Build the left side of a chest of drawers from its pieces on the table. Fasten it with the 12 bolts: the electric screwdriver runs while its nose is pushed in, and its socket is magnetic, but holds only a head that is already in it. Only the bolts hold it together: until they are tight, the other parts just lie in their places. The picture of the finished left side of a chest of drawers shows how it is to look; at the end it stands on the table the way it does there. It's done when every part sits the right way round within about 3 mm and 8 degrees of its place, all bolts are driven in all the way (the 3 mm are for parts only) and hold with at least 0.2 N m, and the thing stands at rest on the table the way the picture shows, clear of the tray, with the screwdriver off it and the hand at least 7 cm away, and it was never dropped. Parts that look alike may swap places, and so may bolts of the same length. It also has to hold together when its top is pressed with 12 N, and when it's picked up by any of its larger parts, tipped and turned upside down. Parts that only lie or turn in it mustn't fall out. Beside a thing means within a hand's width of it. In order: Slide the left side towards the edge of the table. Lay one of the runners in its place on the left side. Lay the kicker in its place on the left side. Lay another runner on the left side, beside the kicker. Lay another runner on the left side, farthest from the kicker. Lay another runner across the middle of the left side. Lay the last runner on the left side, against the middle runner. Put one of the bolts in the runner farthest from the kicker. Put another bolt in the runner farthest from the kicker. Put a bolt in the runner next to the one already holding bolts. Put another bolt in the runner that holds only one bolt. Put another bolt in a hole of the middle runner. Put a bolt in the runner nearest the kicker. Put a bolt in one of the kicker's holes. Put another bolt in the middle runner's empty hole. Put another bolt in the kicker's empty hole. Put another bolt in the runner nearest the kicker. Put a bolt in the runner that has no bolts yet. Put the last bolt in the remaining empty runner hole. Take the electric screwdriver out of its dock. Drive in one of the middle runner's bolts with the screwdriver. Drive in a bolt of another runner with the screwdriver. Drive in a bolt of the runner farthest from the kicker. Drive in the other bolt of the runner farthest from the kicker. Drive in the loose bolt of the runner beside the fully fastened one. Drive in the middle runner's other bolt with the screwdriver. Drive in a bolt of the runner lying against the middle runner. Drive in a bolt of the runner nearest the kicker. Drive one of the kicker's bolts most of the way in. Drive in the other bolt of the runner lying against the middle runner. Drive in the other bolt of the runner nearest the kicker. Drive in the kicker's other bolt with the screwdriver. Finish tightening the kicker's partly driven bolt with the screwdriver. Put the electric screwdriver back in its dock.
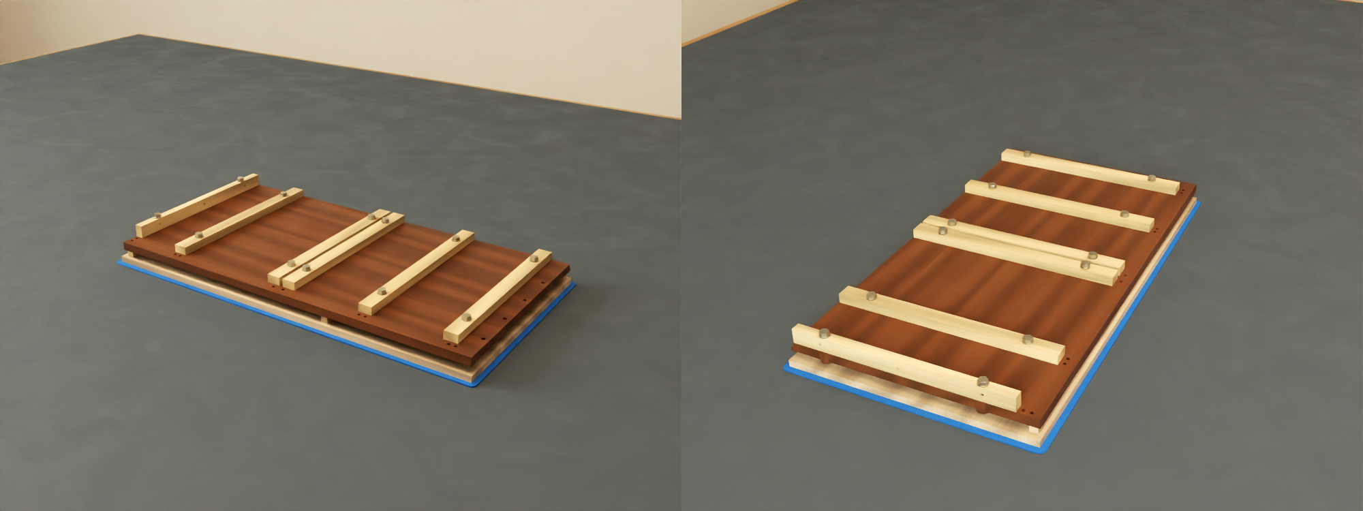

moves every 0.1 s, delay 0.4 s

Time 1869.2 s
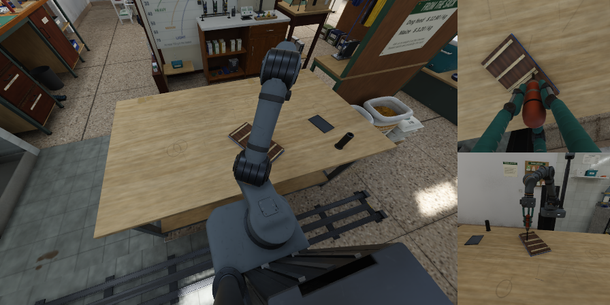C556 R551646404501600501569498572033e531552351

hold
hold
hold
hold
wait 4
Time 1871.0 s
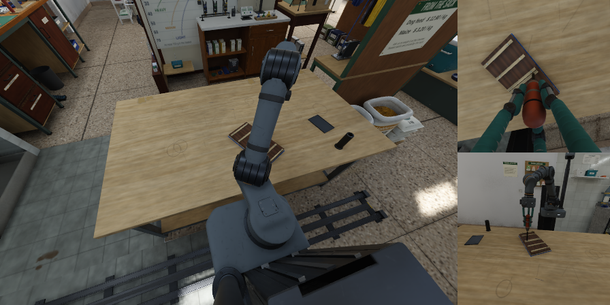C556 R551646404501600501570498572033e531552351

hold
hold
hold
hold
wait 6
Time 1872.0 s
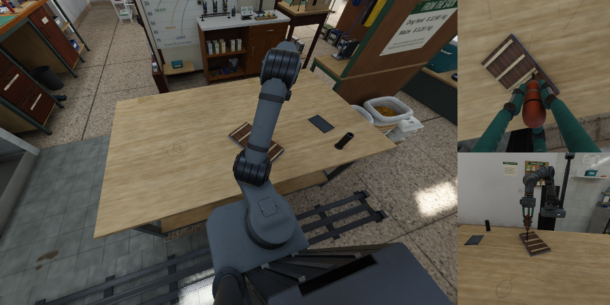C556 R551646404501600501570498572033e531552351

hold
hold
hold
hold
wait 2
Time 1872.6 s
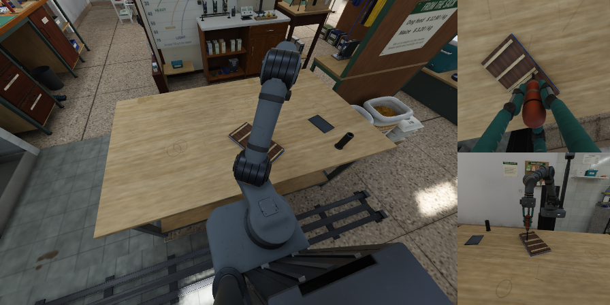C556 R551646404501600501570498572033e531552351

R499503499
R499501499
R499499499
R499499499
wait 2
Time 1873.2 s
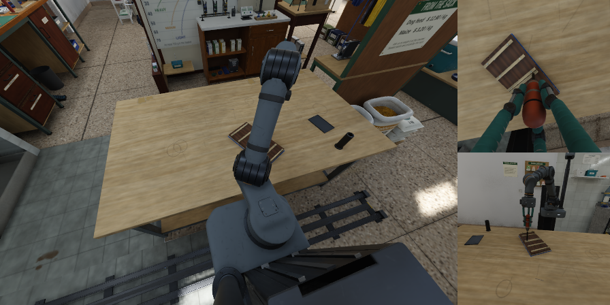C556 R551646404501600501570499572033e531552351

hold
hold
hold
hold
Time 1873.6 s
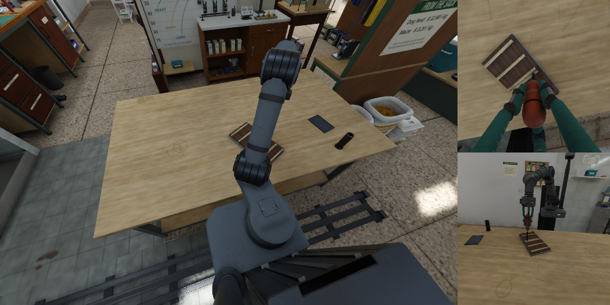C556 R551645404501600501570499572033e531552351

hold
hold
hold
hold
hold
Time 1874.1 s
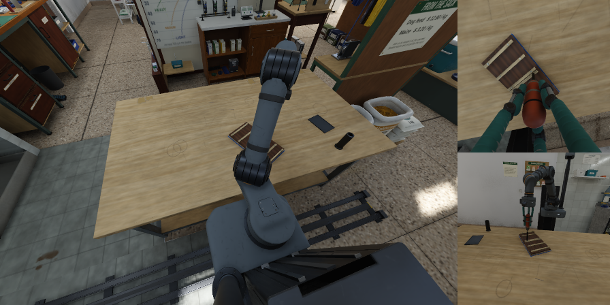C556 R551645404501600501570499572033e531552351

R499503499
R499505499
R499507499
R499507499
hold
R499504499
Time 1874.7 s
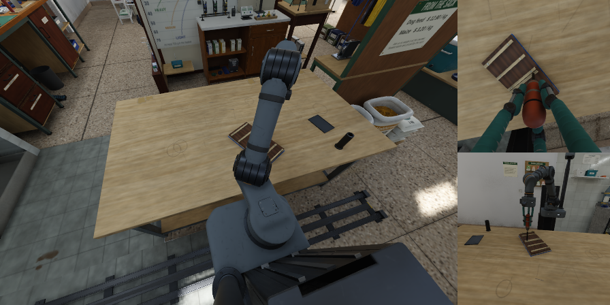C556 R551646404501600501570498572033e531552351

hold
hold
R499505499
hold
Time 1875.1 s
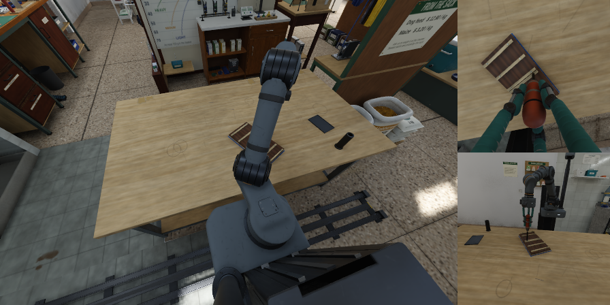C556 R551646404501600501569498572033e531552351

hold
hold
hold
hold
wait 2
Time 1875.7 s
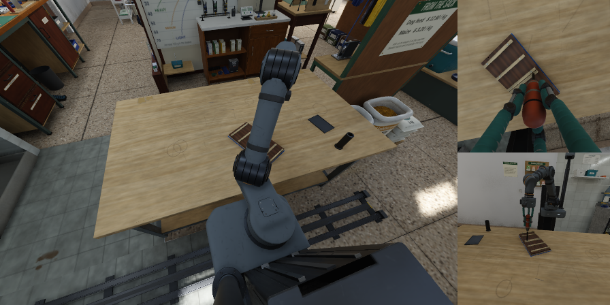C556 R551646404501600501570498572033e531552351

hold
hold
hold
hold
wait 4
